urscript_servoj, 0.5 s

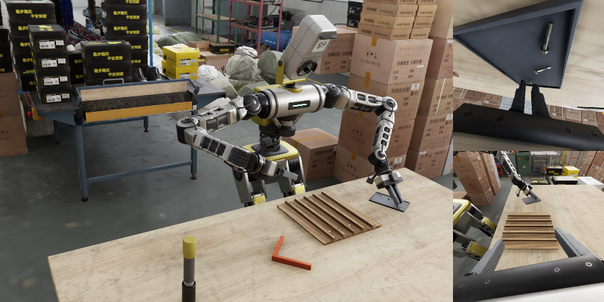R joints 36 80 -37 97 144 -78 84, 390 -282 242, 2 89 -46, 98 8 20, 100. L joints 65 69 -108 115 -1 -42 -85, 466 300 24, 75 -5 -66, 6 100 0, 13. Torso joints 387. Base. Camera 1439 -1162 897, -78 48 -39, 50 86 5
servoj([0.6330, 1.3902, -0.6489, 1.6892, 2.5080, -1.3531, 1.4712]) # right
rq_move(23) # right
servoj([1.1369, 1.2128, -1.8819, 1.9988, -0.0215, -0.7262, -1.4899]) # left
rq_move(226) # left
set_torso([0.387])
set_base([0.000, 0.000, 0.0000])

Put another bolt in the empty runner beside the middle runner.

servoj([0.6343, 1.3881, -0.6492, 1.6881, 2.5062, -1.3536, 1.4730]) # right
servoj([1.1133, 1.1990, -1.8790, 1.9720, -0.0491, -0.7176, -1.4636]) # left
